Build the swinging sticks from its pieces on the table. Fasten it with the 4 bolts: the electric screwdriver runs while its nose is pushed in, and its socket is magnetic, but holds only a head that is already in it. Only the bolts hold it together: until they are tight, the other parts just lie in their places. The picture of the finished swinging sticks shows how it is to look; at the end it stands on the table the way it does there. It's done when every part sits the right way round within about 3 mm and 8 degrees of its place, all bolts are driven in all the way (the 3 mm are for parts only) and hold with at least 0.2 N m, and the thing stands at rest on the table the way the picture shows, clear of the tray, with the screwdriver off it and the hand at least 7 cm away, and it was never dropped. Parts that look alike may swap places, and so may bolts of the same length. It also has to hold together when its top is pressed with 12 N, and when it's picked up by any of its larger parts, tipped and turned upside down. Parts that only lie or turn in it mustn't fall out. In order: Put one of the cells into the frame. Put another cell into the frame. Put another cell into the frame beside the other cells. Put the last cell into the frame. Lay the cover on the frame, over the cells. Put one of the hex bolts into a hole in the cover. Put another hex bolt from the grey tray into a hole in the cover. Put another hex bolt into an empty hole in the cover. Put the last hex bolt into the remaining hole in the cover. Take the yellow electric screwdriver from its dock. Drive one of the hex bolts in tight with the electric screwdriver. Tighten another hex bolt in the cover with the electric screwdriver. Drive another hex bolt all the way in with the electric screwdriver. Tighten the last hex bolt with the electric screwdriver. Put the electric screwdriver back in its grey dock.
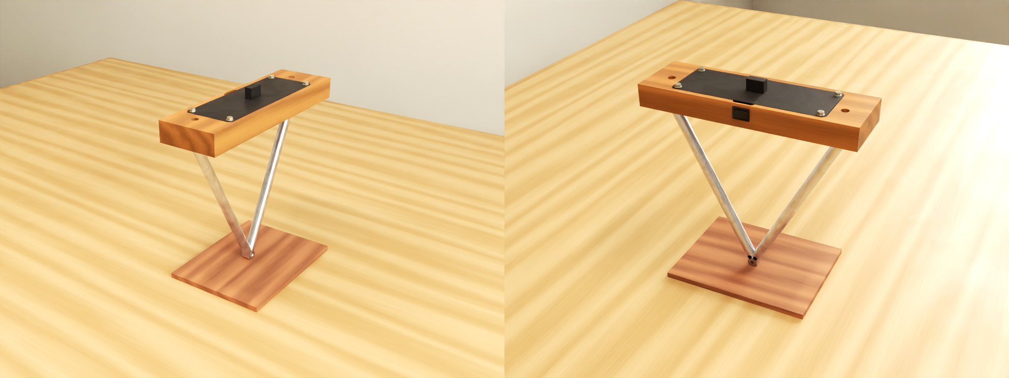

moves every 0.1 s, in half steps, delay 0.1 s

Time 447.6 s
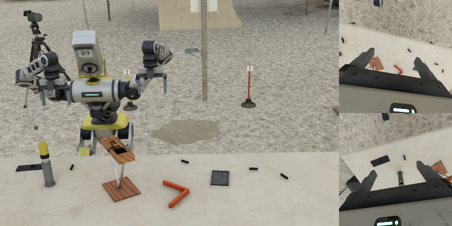C522 R358657676500600500600500495110e310634719 L470650684500600500600500496110e483620750

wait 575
R500502500 L500502500
Re492492497 Le508490503
hold
Re486484496 Le512480505
Re485482495 Le514478504
Re483478493 Le517474504
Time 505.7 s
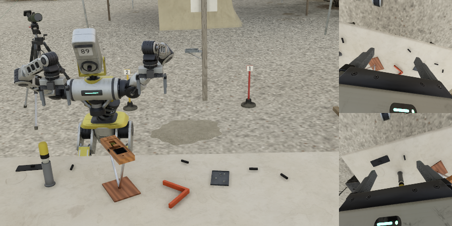C522 R358657676500600500600500496110e308632718 L470650684500600501600500496110e485618751

Re485482495 Le517476504
Re485480495 Le514474504
Re485478495 Le514472504
Re485476495 Le515472502
Re485474495 Le515470502
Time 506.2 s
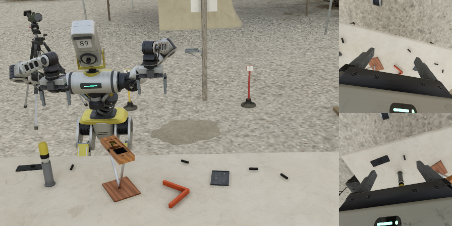C522 R358657676500600500600500495110e304626717 L470650684500600500600500496110e489611752

Re486474496 Le514470501
Re488476495 Le514470501
Re488476495 Le513472499
Re490478495 Le511472501
Re492478497 Le510474499
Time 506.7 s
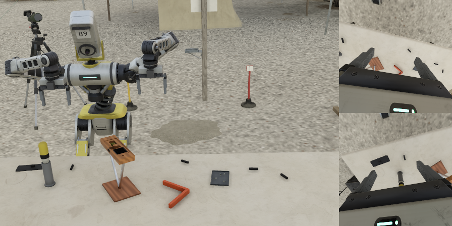C522 R358657676500600500600500496110e300620715 L470650684500600500600500496110e493603752

Re492480497 Le509476498
Le507478499
hold
R500498500e496486498 L500498500e504484499
hold
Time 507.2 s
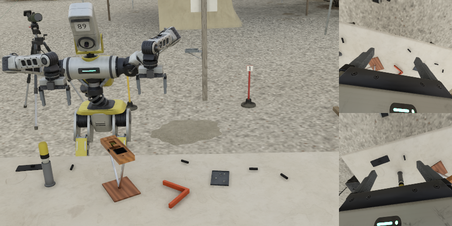C522 R358657676500600500600500496110e299615715 L470650684500600500600500496110e495597752

hold
Le503494500
hold
hold
hold
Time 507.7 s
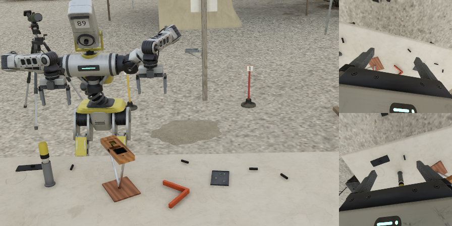C522 R358657676500600500600500496110e298613714 L470650684500600500600500496110e495594751

hold
hold
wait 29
B500500501
R504500499 L504500502 B499500506
R511500498500498500500 L511500509500498500500 B498500515
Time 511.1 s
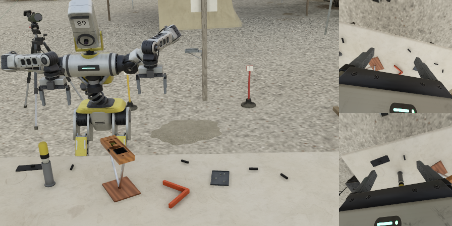C522 R358657676500600500600500496110e298613714 L470650684500600500600500496110e495595752

R523500496500494500500 L522500518500494500500 B496500526
R533500495500492500500 L531500526500492500500 B494500536
R537500497500490500500 L532500530500490500500 B493500545
R536498498500490500500 L529500530500490500500 B492499554
R533498498500492500500 L526500530500492500500 B490499561
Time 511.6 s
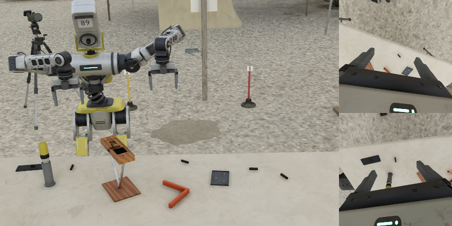C522 R377657676500600500599500512110e312613706 L486650702500600500599500512110e502598772

R531500499500492500500 L522500531500494500500 B489499568
R530500503497494500500 L519500528500494500500 B489500573
R525500504497494500500 L515500524502494499500 B488499577
R518500503500496500500 L512500519502494499500 B487499580
R512500505500496500500 L503498516 B487499582
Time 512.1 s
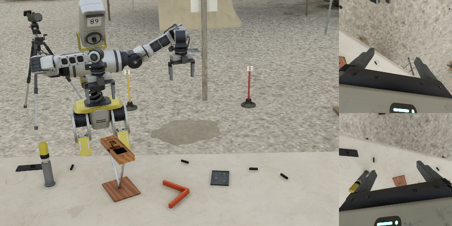C522 R413657686500600499590500543110e342613698 L509650745500600500590500543110e504604816

R507500505 L502500511500498500500 B488499581
L501500504 B488499579
R497500497 L499500498 B488499577
R495498497 L498498491 B489499573
R490500495500502500500 L498500486500502500500 B490499568
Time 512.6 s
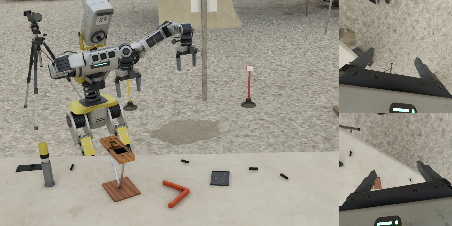C522 R443657707500600500573500569110e372613697 L515650793500600500573500569110e490606860

R485500489500504500500 L498500480500506500500 B490500561
R481500485500506500500 L499500474500506500500 B491500553
R480500483500508500500 L500498470500506500500 B493500544
R479500479502508499500 L502498463500508500500 B495500535
R478500474502508499500 L503500458500508500500 B496500526
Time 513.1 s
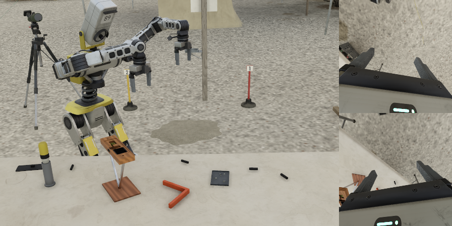C522 R455657724500600499559501580110e388613699 L511650821500600500559500580110e473602881

R473500476500508500500 L503502458500508500500 B498500516
R473500476500508500500 L503500458500508500500 B501500507
R477500477500508500500 L504500462500508500500 B507500507
R489502488 B517500515
R507502505501498502500 L501500510500498500500 B528501527
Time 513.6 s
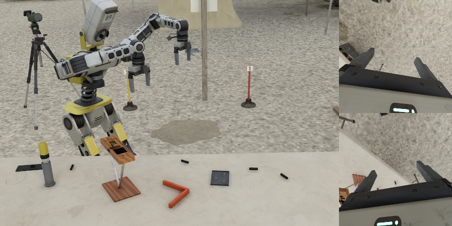C522 R453656722501600500561500579110e388613695 L511650818500600500561500579110e471596878

R522502518500494503500 L501502531500494500500 B539501537
R527500524498492501500 L497502540500492500500 B548502546
R523500523500490500500 L492502536500492500500 B555502553
R520502520500492500500 L491502532501492502500 B561503559
R516502518500494500500 L491502526501492502500 B565504563
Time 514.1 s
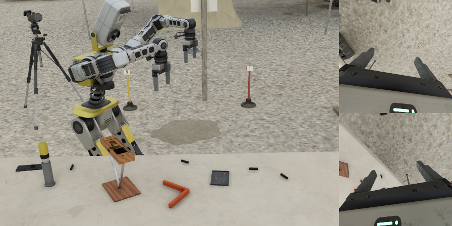C522 R486656726500600500544500590110e425613689 L524650831500600500545500589110e475599884

R512500516500496500500 L494500521 B567505566
R506500513500496500500 L493500517500496500500 B568504566
R502500509 B567504565
R500500500 L500500500 B564504562
R499500496500502500500 L505500496501502502500 B559504557
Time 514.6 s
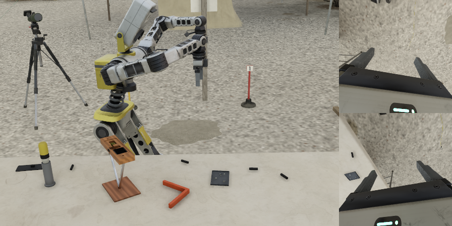C522 R538657741500600500515500599110e495613690 L543650853500600500515500599110e482602891

R495500491e491494489 L508500491500504500500 B552503551
R493500483502504499500 L511500482500506500500 B544502544
R493498477502506499500 L514498480500506500500 B535501535
R492498473500508500500 L519498476500506500500 B525500525
R491498468500510500500 L525498470500508500500 B515500514
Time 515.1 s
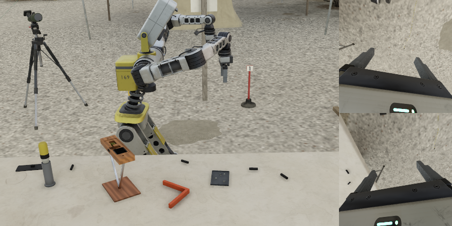C522 R565657751500600500502500600110e524613693 L556650863499600500503500600110e489600891

R488498465500510500500 L525498468500510500500 B507500503
R490498464500510500500 L526498463500510497500 B509500492
R490500464500510500500 L528500462499510498500 B518499482
R493502461500510500500 L531502462500510500500 B531499472
R492504464500510500500 L531504462501510502500 B543499463
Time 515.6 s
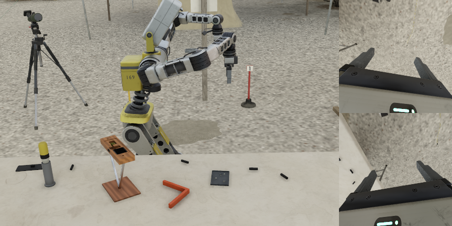C522 R569656742501600500512500599110e528613684 L569650854500600500511500599110e504595883

R491502468500508500500 L525502465500508500500 B552498455
R490502474498508501500 L522500470500508500500 B559497448
R489500475500506503500 L516500473500508500500 B564497444
R490500480501506502500 L511500477 B567497441
R492500488 L507500483500502500500 B567496440
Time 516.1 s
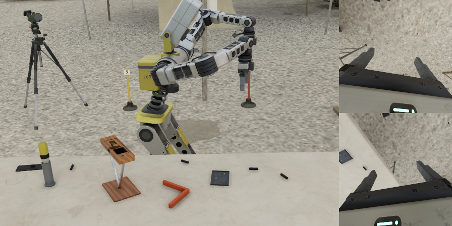C522 R586657710500600500536500593110e534614662 L614650819499600500536500593110e556592861

R495500494500502500500 L504500489500502500500 B565496441
L499500496 B562497444
R503500503500498500500 L498500507 B556497449
R508500509500496500500 L496498517499496498500 B549498456
R510500515500496500500 L493498522499494498500 B540498464
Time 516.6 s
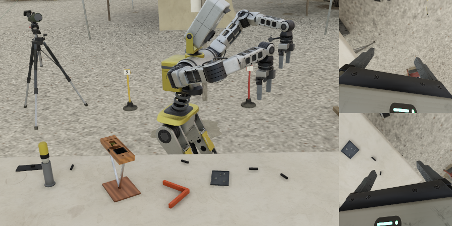C522 R602657676500600500556500583110e540614641 L654650776499600501556500583110e606591830

R514498519499494498500 L492498531499494498500 B529499474
R520498523499492498500 L493500538500492500500 B518500484
R522498526500490500500 L492498542500492500500
R522498526500492500500 L493498541500492500500
R517498520500494500500 L495500534500492500500
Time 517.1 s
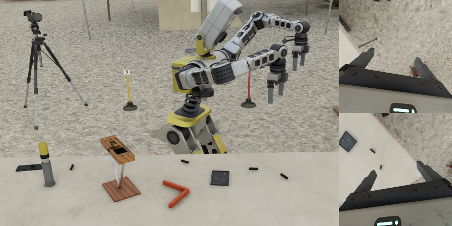C522 R612657667500600500558500582110e548614635 L666650765500600500558500581110e621593822

R509500511 L496500520
R504502502500498500500
hold
hold
hold
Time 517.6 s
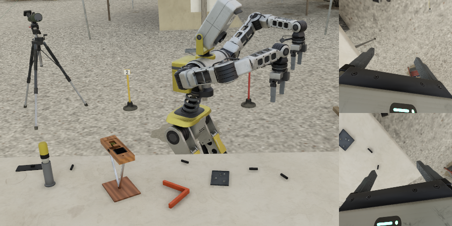C522 R614657670500600500555500584110e551614637 L665650770500600500555500584110e619595826

L500500500
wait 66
R500502497
R499512487
R499524472500502500497
R498540449500506500500
R496556432500510500479
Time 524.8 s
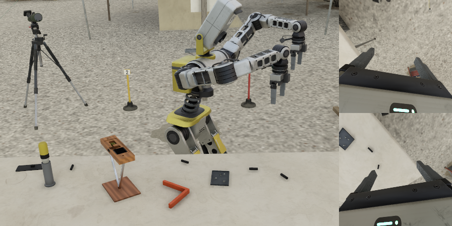C522 R614659667500600500555500583108e550615636 L665650770500600500555500584110e620595826

R495566422500518500500
R494570417500522500473
R493572416500524500500
R494576417500526500475
R495580422499526498500
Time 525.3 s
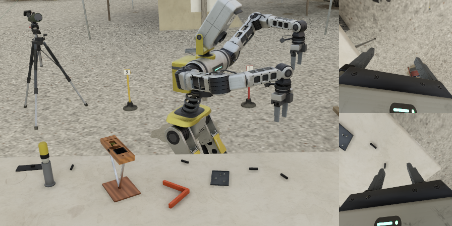C522 R613676647500600500568500573060e543625630 L665650770500600500555500584110e620595826

R498582428499524498489
R501586432498524501500
R503588436498524501500
R501592441499524498500
R499592448499522498500e508536503
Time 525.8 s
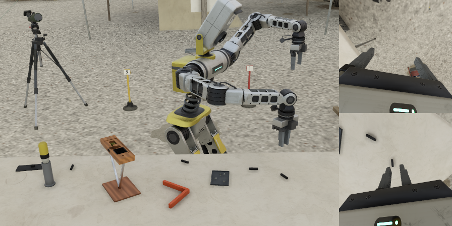C522 R613699627499600500583501556024e541636628 L665650770500600500555500584110e620595826

R498586462499518498500 Le500500500
R500572476499510498500e511534509
R501554489 Le503492500
R497542497500502500500
hold
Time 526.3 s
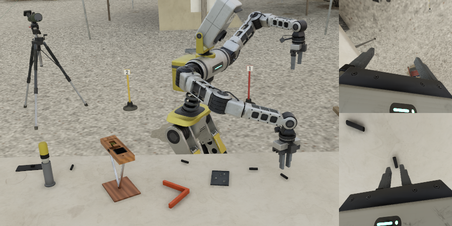C522 R612720618500600500590500544024e544645630 L665650770500600500555500584110e620594826

R502500499
hold
hold
hold
hold
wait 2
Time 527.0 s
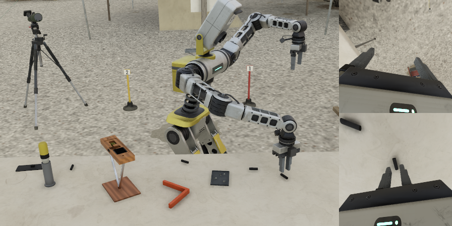C522 R612722618500600500590500544024e544647630 L665650770500600500555500584110e620595826

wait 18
R498506501
R498512501500500500503
R497524500
R499532498500498500497
R500532500
R501524502500500500497
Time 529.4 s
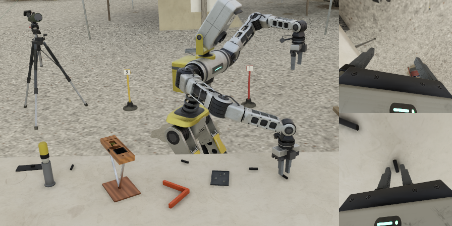C522 R612726618500600500590500544025e544649630 L665650770500600500555500584110e620595826

R498514501
hold
hold
R500500500500500500497
hold
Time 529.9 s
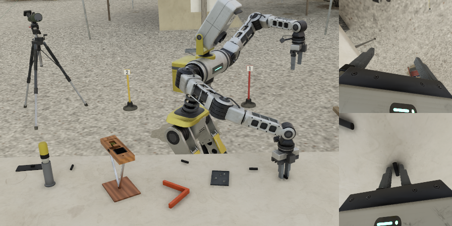C522 R612730618500600500590500544022e545651631 L665650770500600500555500584110e620595826

R500500500500500500497
hold
R500500500500500500497
hold
R500500500500500500497
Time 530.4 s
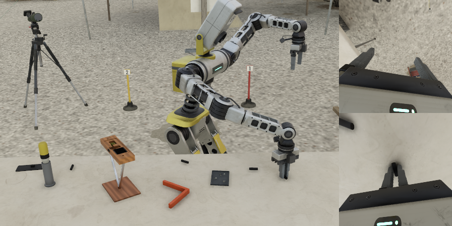C522 R612730618500600500590500544013e545651631 L665650770500600500555500584110e620595826

hold
R501500502500500500497
hold
hold
hold
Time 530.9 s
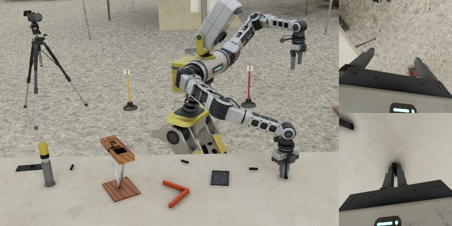C522 R612730618500600500590500544010e545651631 L665650770500600500555500584110e620595826

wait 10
R500494500
R500484500
R498464501500498500500e493474492
R497438503500492500500
R495416504500482500500
R492408507500472500500
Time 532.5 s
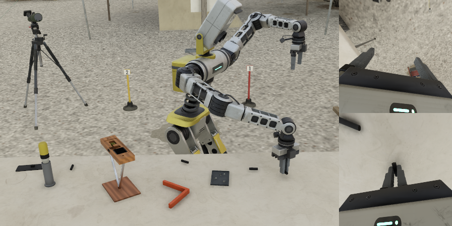C522 R612722619500600499589500546010e543646630 L665650770500600500555500584110e620594826

R491408508500466500500
R490408506501464502500
R488410508501464502500
R486410512500462500500
R485410513500462500500
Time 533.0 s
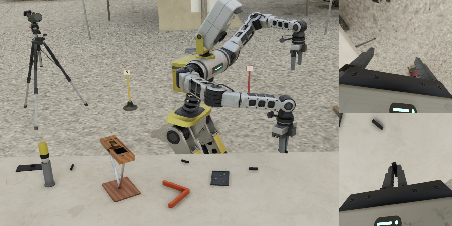C522 R609695621500600500568500573010e536633626 L665650770500600500555500584110e620595826

R483410515501462502500
R484412512501466502500
R484414512500472500500
R487424509500480500500e490462504
R490446506500490500500
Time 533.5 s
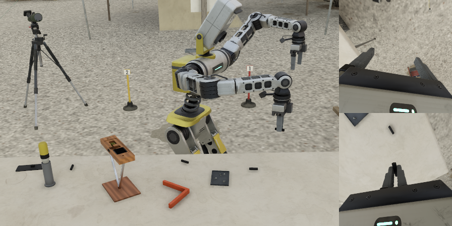C522 R605674624501600500545500589010e533626625 L665650770500600500555500584110e620595826

R494468502
R497486500
R500496500501500502500
hold
hold
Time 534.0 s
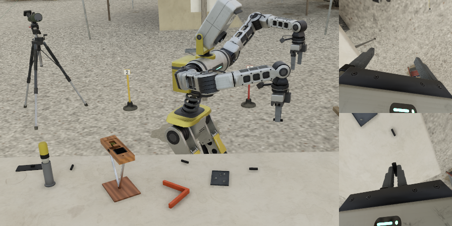C522 R603665625500600500541500591010e532621626 L665650770500600500555500584110e620595826

hold
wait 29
B500500498
R493500495 L502500493500502500500 B500500490
R479500489500504500500 L503500479500504500500 B501500478
R463500479500508500500 L503500460500508500500 B501500465
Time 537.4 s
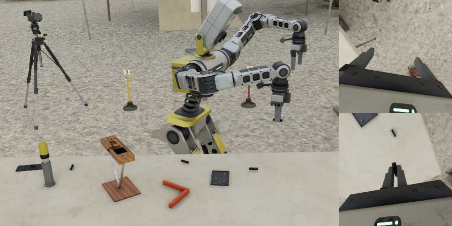C522 R602665624500600500541500591010e530621626 L665650769500600500556500583110e621595825

R453500474500510500500 L503500449500510500500 B501500454
R450500477500510500500 L500500449500510500500 B502500444
R454500484500510500500 L499500453500510500500 B502500436
R460500488500510500500 L498500459500510500500 B502500429
R464500492500508500500 L494500466499508498500 B502500425
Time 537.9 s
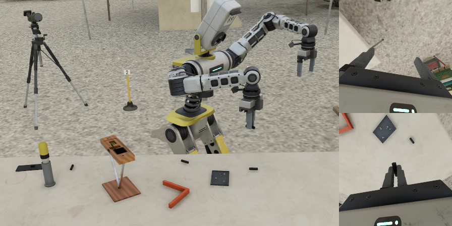C522 R567665609500600500564500577010e498623627 L666650732499600501576500565110e635591796

R470500497500506500500 L492498475499504498500 B503500422
R483500499 L494500484500504500500 B503500422
R492500499 L498500491 B502500424
R501500502 L501500502500500500500 B502499428
R511500501500498500500 L505500512499498498500 B502499434
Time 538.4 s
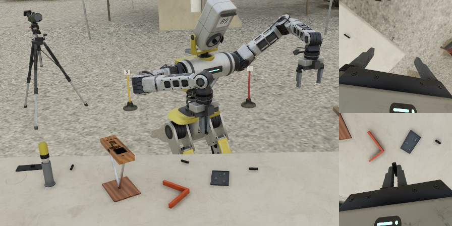C522 R520666603500600500585500552010e460624642 L654650688500600501593500537110e644590758

R521500497501496502500 L510500518500496500500 B502500442
R530500495501494502500 L517500525498494501500 B502500452
R540500494498492501500 L522500531498492501500 B501500463
R545500490498492501500 L526500536500490500500 B501500474
R549500489500490500500 L527500540500490500500 B500500486
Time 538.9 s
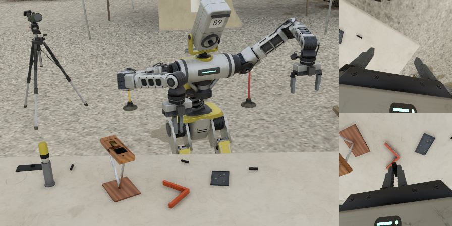C522 R498666606500600500593500538010e446623654 L644650668500600500598500522110e647592740

R553498488500490500500 L529500541500490500500
R547498490500490500500 L526502538500490500500
R534500494 L518500527500492500500
R517502495499496498500 L509500513
R506500498 L502500506
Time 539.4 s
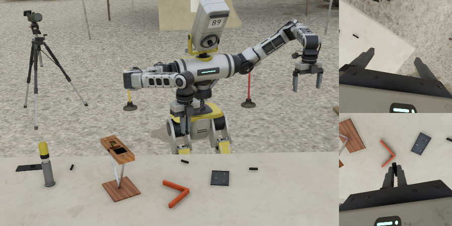C522 R507665605499600500590501543010e453622651 L648650675500600500596500528110e650595747

hold
hold
hold
hold
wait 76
R489498499
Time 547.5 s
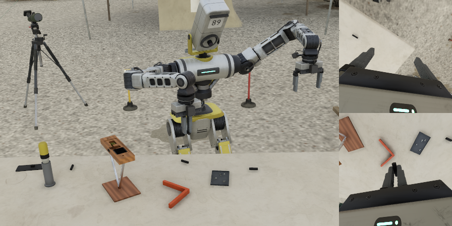C522 R507665604500600499590500544010e454622651 L648650676500600500596500528110e650595748

R476496500500502500500
R455494500500510500500
R439492500499520498500
R438492499497528500500
R445492498497534500500
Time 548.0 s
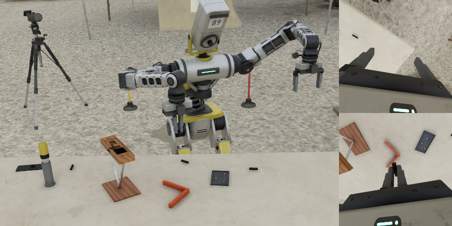C522 R497664604501600499594500534010e447623654 L648650676500600500596500528110e650595748

R449494497497536500500
R449494500497536500500
R449494500497536500500
R451496498497536500500
R449496497498536501500
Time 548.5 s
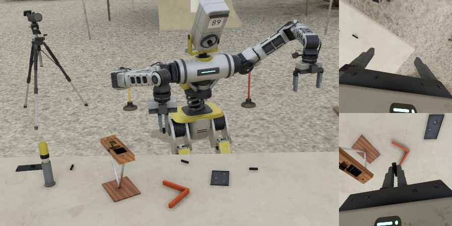C522 R483662603500600496600500502010e439623659 L648650676500600500596500528110e650595748

R448496495498536501500
R449496497497536500500
R449498500496536501500
R449498500497536503500
R451498498498536501500
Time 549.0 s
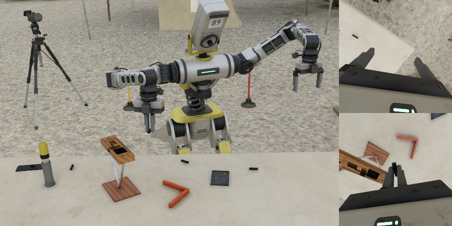C522 R469662603498600493595500469010e433625664 L648650676500600500596500528110e650595748

R451500498498536501500
R449500500497536503500
R448502501497536503500
R448506501498536501500e483498517
R446510499498536501500
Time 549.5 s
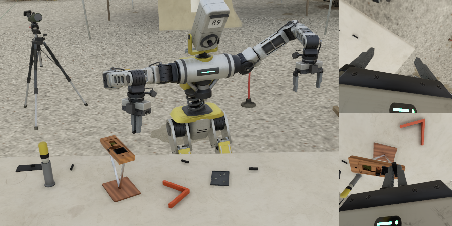C522 R454662602494600493577501436010e427626669 L648650676500600500596500528110e650595748

R448510498497536503500
R449516500497536503500
R452520500497534503500
R455534500498530501500
R459546499498524501500
